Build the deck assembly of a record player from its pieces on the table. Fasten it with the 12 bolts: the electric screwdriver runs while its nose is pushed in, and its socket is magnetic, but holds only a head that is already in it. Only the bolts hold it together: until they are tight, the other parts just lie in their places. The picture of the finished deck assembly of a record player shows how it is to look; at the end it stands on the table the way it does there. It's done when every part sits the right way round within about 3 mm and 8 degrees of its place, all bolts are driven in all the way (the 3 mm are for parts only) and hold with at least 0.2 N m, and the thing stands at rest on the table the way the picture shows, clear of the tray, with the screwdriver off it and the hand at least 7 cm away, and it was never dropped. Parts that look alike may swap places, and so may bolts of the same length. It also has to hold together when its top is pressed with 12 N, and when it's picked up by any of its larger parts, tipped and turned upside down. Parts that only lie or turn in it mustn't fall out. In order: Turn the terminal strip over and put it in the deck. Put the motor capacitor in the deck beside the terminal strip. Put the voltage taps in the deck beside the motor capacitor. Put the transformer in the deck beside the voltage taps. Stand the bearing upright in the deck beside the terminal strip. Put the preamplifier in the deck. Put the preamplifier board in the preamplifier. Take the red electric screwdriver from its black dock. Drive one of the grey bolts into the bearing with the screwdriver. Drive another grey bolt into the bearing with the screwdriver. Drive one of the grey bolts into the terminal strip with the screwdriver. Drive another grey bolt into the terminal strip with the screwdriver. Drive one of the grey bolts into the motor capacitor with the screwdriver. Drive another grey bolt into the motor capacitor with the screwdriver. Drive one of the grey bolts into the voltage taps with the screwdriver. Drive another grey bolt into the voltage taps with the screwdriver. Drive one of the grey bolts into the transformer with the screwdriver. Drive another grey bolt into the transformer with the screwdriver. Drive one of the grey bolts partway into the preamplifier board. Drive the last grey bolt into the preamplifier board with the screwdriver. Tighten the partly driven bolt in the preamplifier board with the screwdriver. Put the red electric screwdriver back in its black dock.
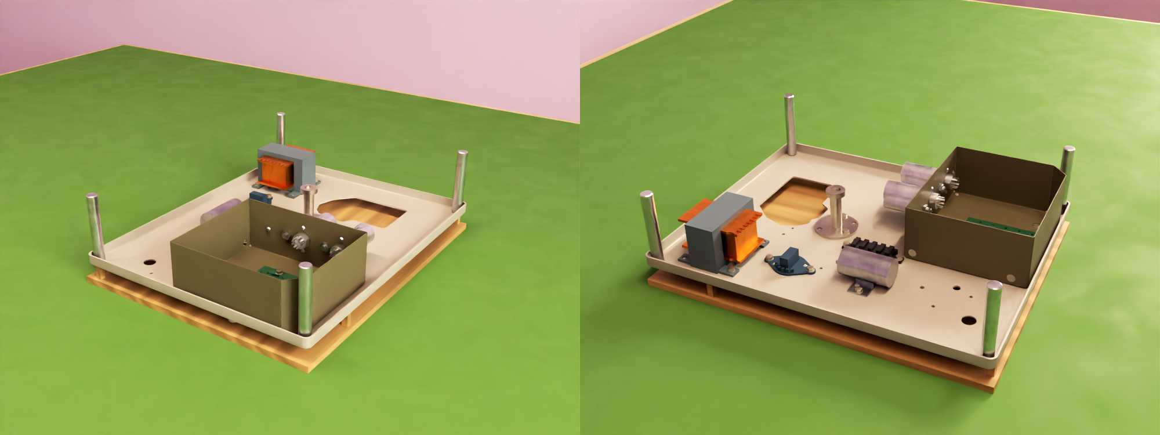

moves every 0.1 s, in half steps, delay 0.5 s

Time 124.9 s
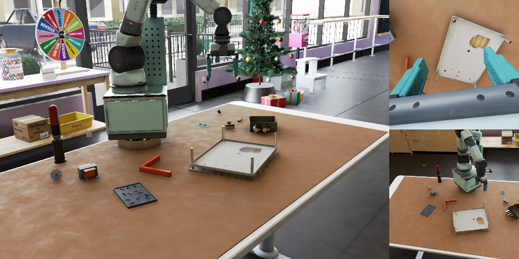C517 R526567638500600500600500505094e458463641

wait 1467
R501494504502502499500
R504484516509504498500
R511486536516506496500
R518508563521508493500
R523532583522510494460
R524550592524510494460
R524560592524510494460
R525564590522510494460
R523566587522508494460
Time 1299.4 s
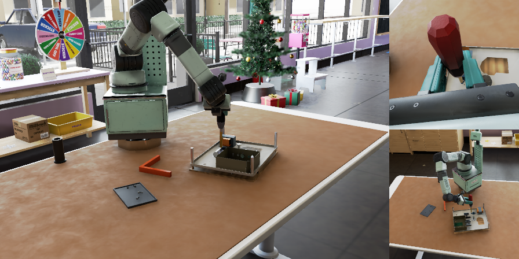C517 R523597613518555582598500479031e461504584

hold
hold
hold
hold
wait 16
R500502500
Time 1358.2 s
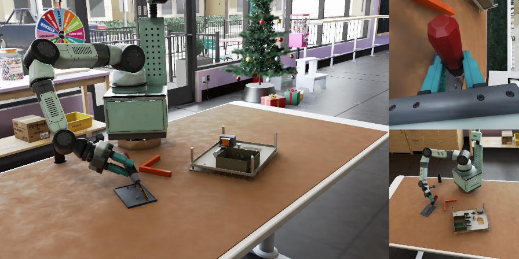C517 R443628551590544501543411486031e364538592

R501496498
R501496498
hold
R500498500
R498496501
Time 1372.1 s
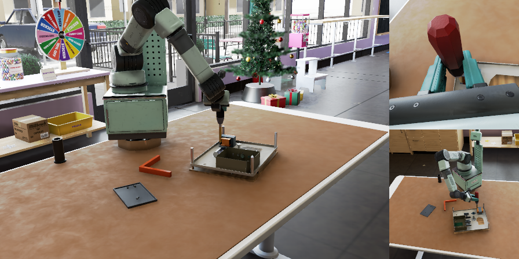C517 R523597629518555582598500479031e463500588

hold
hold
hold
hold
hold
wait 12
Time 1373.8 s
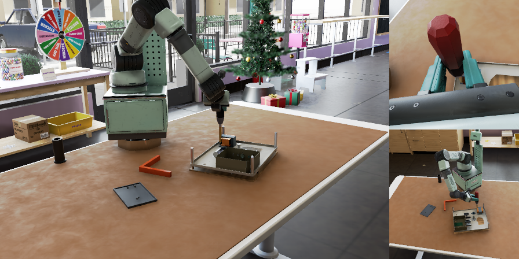C517 R523597629518555582598500479031e463500588

hold
hold
hold
hold
hold
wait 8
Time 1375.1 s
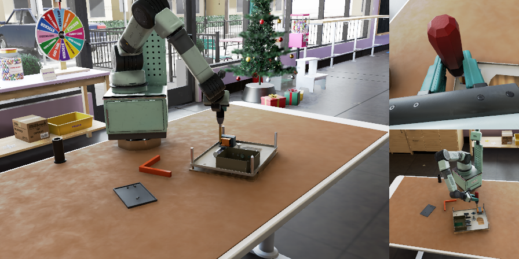C517 R523597629518555582598500479031e463500588

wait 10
R500500500
R498502501
R498504501
R500506500
R500508500
R500510500
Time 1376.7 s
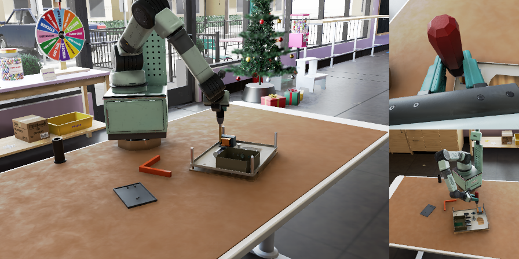C517 R523597629518555582598500479031e463500588

R500508500
R501504498
hold
hold
hold
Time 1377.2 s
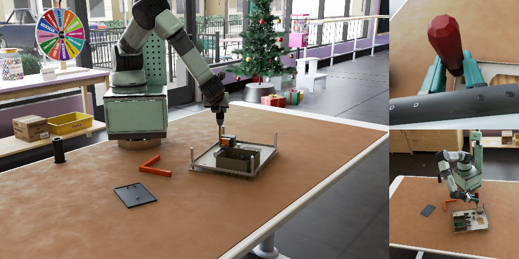C517 R523599629518555582598500479031e463501587

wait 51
R500500500
R500504500
R499508502
R500508500
R500510500
hold
hold
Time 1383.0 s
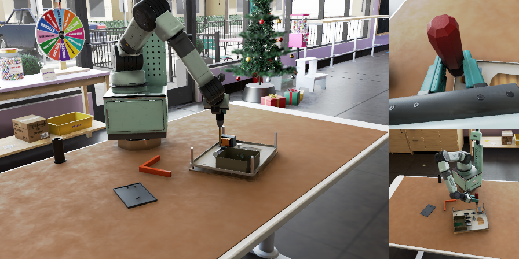C517 R523600629518555582598500479031e463502586

R499506502
hold
hold
hold
hold
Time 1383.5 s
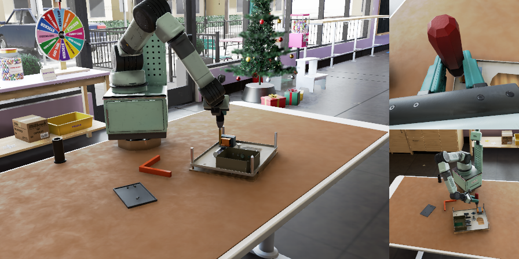C517 R523601629517555582598500479031e464503586

hold
hold
R499506502
hold
hold
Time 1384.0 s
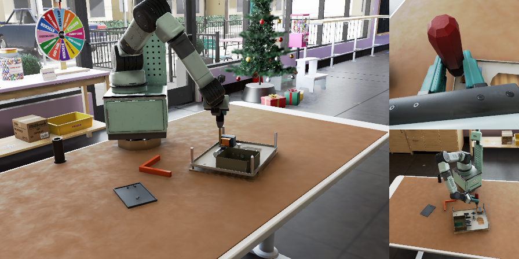C517 R523601629517555582598500479031e464503586

R500506500
hold
hold
R499506502
hold
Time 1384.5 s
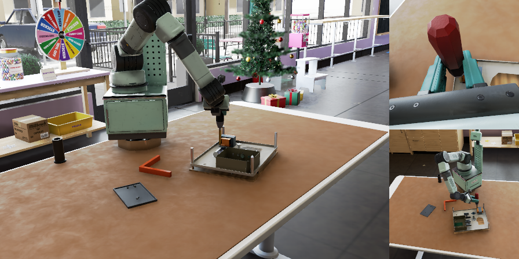C517 R523601629518555582598500479031e464503586

hold
hold
hold
R499506502
hold
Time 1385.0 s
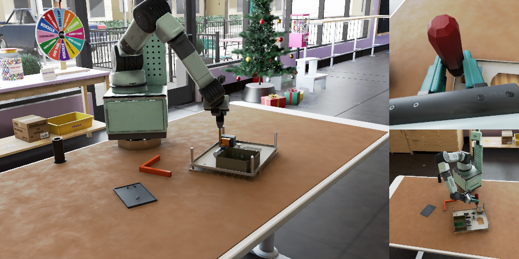C517 R523601629517555582598500479031e464504586

hold
R500506500
hold
hold
R499506502
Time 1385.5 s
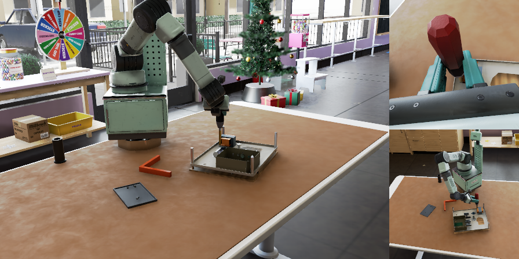C517 R523601629518555582598500479031e464504586

hold
R499506502
hold
hold
hold
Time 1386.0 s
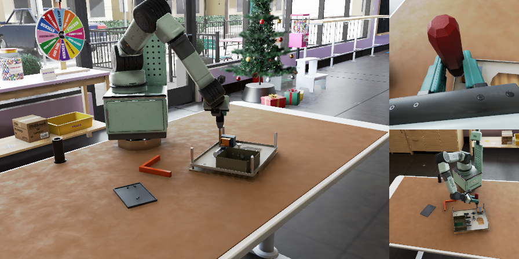C517 R523602629517555582598500479031e464504586

hold
R500506500
hold
hold
R499506502
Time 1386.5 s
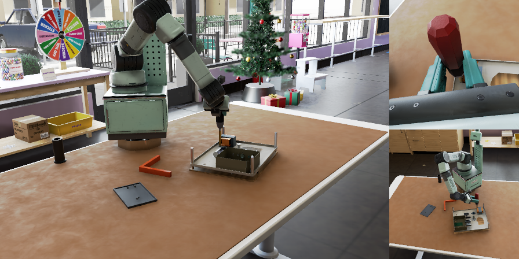C517 R523602629517555582598500479031e464504586

hold
hold
R500506500
hold
hold
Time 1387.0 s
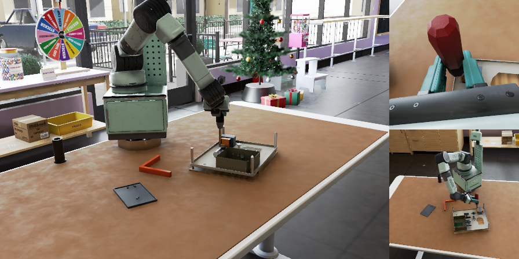C517 R523602629517555582598500479031e464504586

hold
hold
R500506500
hold
hold
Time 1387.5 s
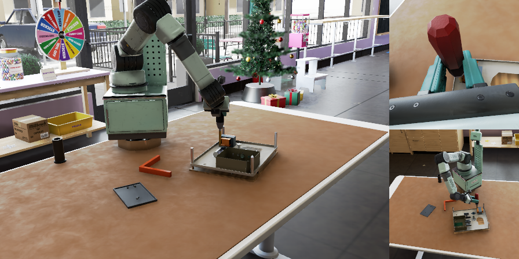C517 R523602629517555582598500479031e464504586

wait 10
R499500502
R499490502
R498472499
R492456498
R490448493e474464511
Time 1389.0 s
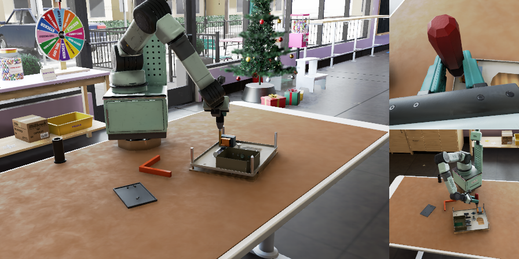C517 R523602629517555582598500479031e464504586

R490454493
R493470496
R496486499
hold
hold
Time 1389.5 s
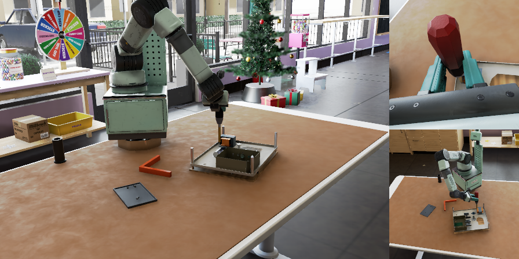C517 R522596629518555581598500479031e462500587

hold
hold
hold
hold
hold
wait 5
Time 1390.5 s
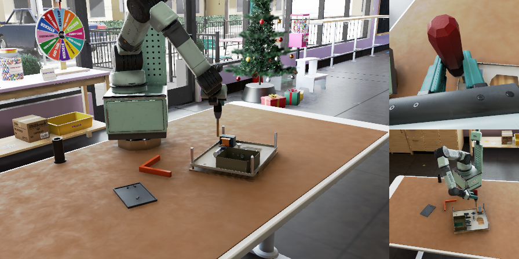C517 R521591628518555582598500479031e459496589

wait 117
R498494501
R495484505495494496500
R488476505488488492500
R481472501480482488500
R473474493477478487500
R471478484475476487500
R468484474477474487500
R468490466477472487500
R465494461476472489500
R464498459476470489500
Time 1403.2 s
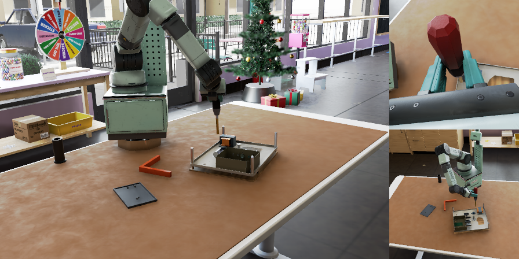C517 R518587629514561578599494487031e457489593

R463500454477470492500
R461502452479470492500
R459502447479468494500
R458502443481466495500
R458502441480466497500
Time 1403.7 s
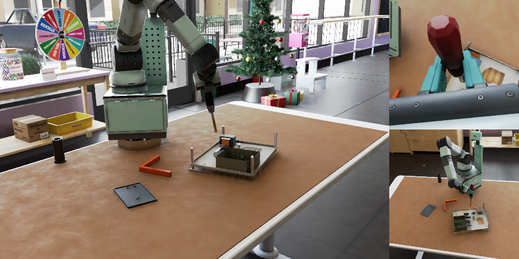C517 R510583622505576565598482513031e453480601

R457504438482468497500
R455506438482468499500
R454506433482466499500
R456504434484464500500
R455504431485464502500
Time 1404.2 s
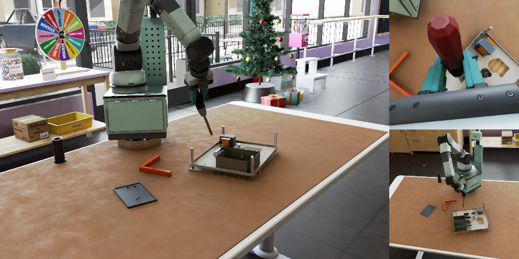C517 R499584609494587549588481544031e449476605

R455502431484464504500
R455502429484464506500
R454502427486464506500
R453502429488464507500
R455500429487466509500
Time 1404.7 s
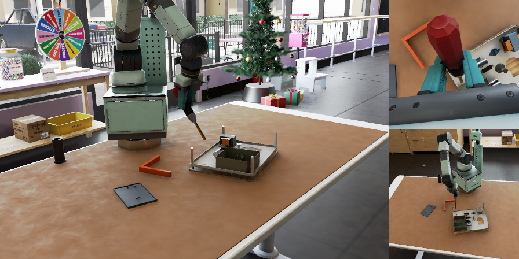C517 R488586593484594531570489570031e446475605

R457498430489466511500
R460496429489464511500
R460496429490464512500
R461496431490464514500
R462496435491466516500e495510486
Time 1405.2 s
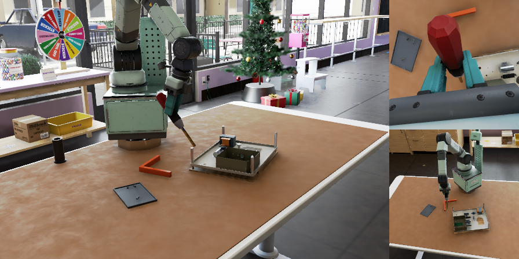C517 R475587575472595511544502590031e445475604

R466496437491466516500
R468496437493468519500
R468498437492466521500
R472498444494468521500
R473500447494468521500
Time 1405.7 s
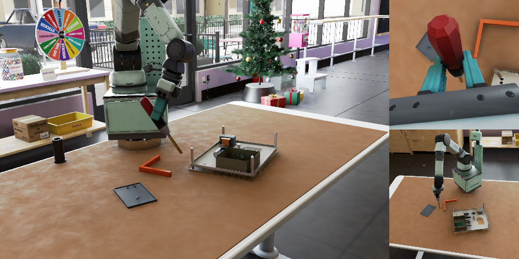C517 R464586556461592492512514598031e444477602

R475502447496470524500
R478504450496470524500
R481504455497470526500
R484508460497472526500
R487512463496474528500
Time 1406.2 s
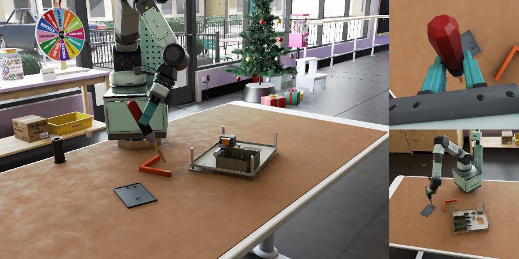C517 R455586540451583474480519596031e444480598

R496518470498474529500
R503522474498474529500
R509524482499478527500
R513526491499486518500
R509520496499492512500
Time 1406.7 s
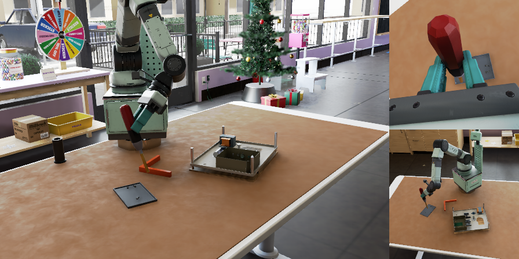C517 R449587528444571457452514587031e448485594

R506510500
hold
hold
hold
hold
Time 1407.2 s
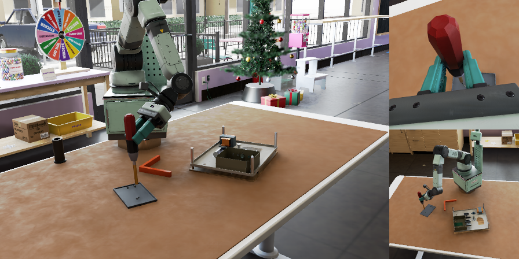C517 R450594522439557445434501575031e456493589

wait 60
R500502500
R498512499
R498522501
R499530502
R502530501
R502524501
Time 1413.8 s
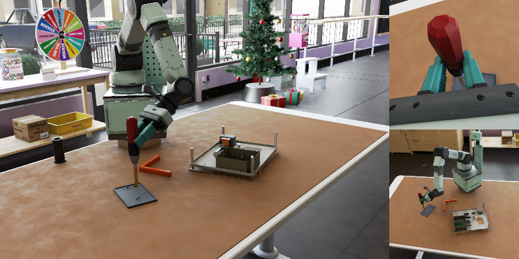C517 R451595522438555444433500574031e457495589

R500516500
R500512500
R500510500
R502506501
hold
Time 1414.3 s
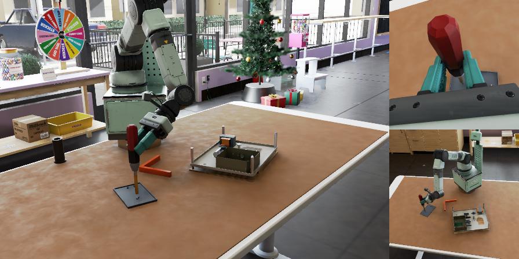C517 R451602522438555444433500574031e459499587

R500502500
R500502500
R500502500
R500502500499504502500
R501502502500510500500
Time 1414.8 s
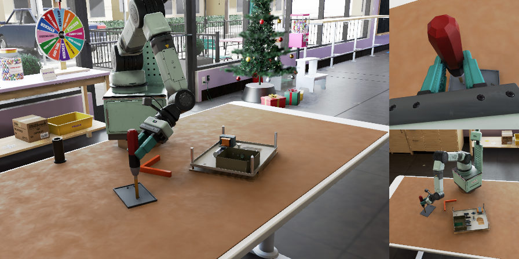C517 R451605522438555444433500574031e460502585

R505502504500518500500
R509502505500526500500
R510502507500532500500e506532485
R510504507501534498500
R509504507501534498500
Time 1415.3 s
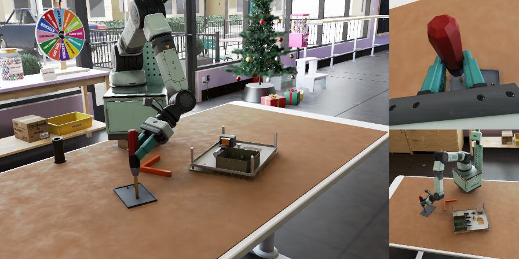C517 R451605522437555445434500575031e460502585

R510502507501536498500
R510502507500534500500
R510502507501534498500
R510502507501534498500
R510502507501534498500
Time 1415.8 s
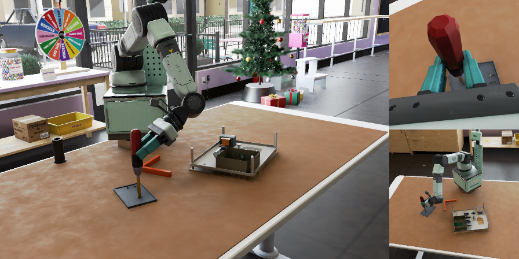C517 R453605523425554463455500590031e462508582

R509504507500530500500
R507502504500524500500
R503502503501514498500
R502502501501506498500
R500500500
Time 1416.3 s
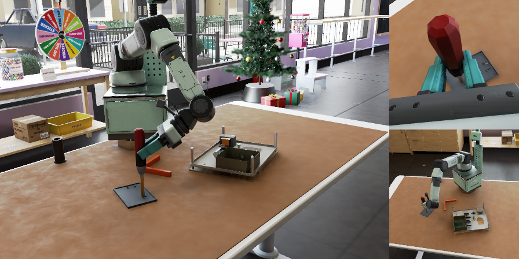C517 R455605525417554488485500599031e464518579

R500498500
R500496500
R500492500
R496486499501500498500
R492480498502498494500
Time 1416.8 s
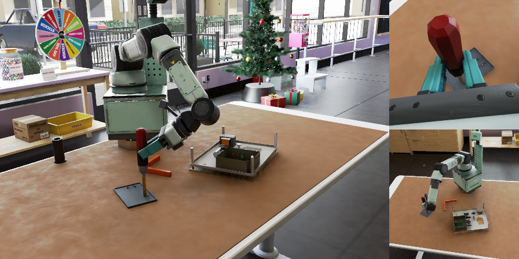C517 R457605526416554501500500600031e465525577

R483482493503494488500
R472488490504490478500
R460494487506488471500
R456498486507486469500
R455502483507484469500
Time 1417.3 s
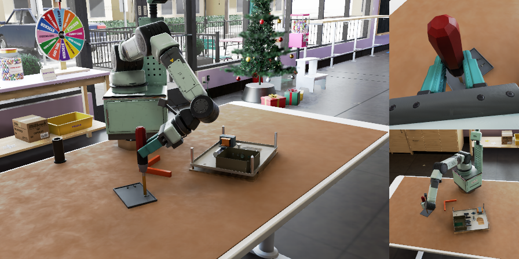C517 R456603526417556500500499600031e465523578

R455504483505484466500
R457506482505484468500
R459508482504482470500e418472502
R460512481502482469500
R460516481501480467500
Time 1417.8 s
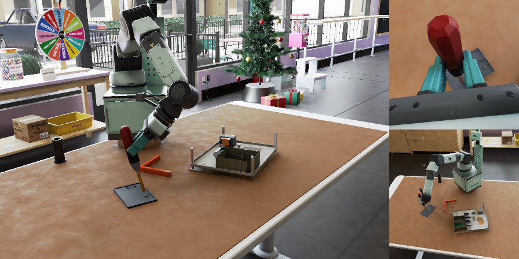C517 R447602523432573496489496599031e452510578

R464518482500480469500
R464518482500480469500
R467518483498480468500
R470520481496480470500
R470522481496480470500
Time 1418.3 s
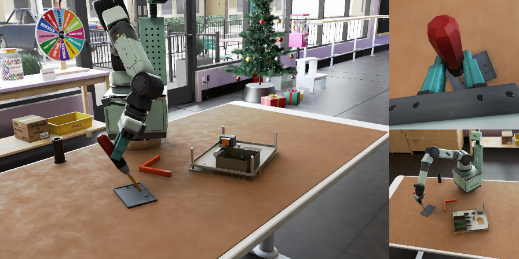C517 R436605518457589489473498596031e431501579

R474522480496480470500
R474524480494480469500
R478524481492480471500
R480524482490480470500
R482526483490480470500
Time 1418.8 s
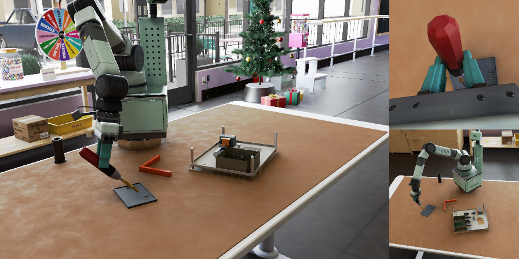C517 R428610514486597483456509589031e411501580

R482528483490480470500
R488526482488480470500
R492524483487480472500
R493526488487482473500
R498524493488486476500
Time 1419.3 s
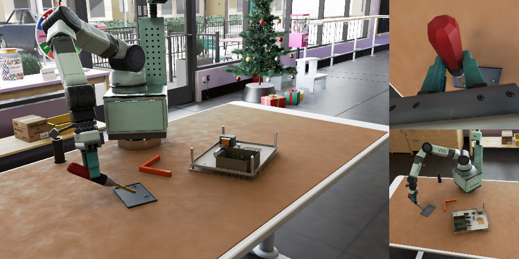C517 R422617509515596476445528579031e389511583

R503518497490490483500
R506510500494494490500
hold
hold
hold
